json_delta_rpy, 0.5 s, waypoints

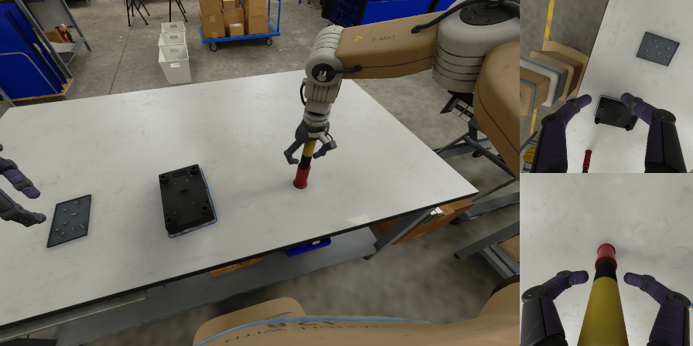R 480 -263 113, 0 -1 -100, -10 100 -1, 47, tips 0 -32 130, 0 31 130. L 370 291 277, 0 1 -100, 90 43 0, 44, tips 0 30 146, 0 -30 146. Base. Head -15 50. Camera 99 -19 574, 62 -17 -77, -26 -97 0

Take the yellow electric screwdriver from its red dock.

{"right": {"position": {"x": -0.1, "y": -0.1, "z": -0.3}, "grip": 0.24, "thumb": {"thumb_x": 0.0, "thumb_y": 8.9, "thumb_z": 0.0}, "index": {"index_x": 0.0, "index_y": -8.8, "index_z": 0.0}}, "left": {"position": {"x": 0.1, "y": 0.1, "z": -0.1}, "thumb": {"thumb_x": 0.0, "thumb_y": 0.8, "thumb_z": -0.1}, "index": {"index_x": 0.0, "index_y": 0.0, "index_z": -0.2}}, "base": {"forward": 0.0, "left": -0.1, "turn_left": 0.0}, "head": {"pan": 0.1, "tilt": 0.0}}
